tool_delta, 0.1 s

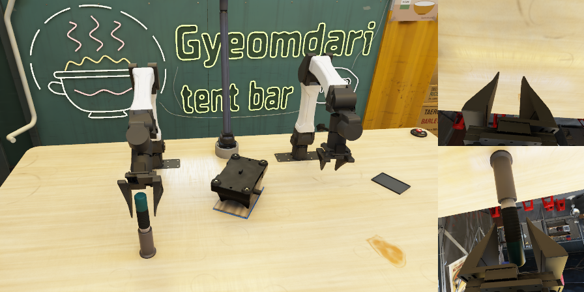R -202 623 727, 8 60 -79, 99 1 11, 58. L 377 640 986, -1 99 -16, 100 0 -3, 45. Camera 761, 0 49 87, 100 -1 0

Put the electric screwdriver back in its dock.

R505500479500500500500 L500500500500500500500
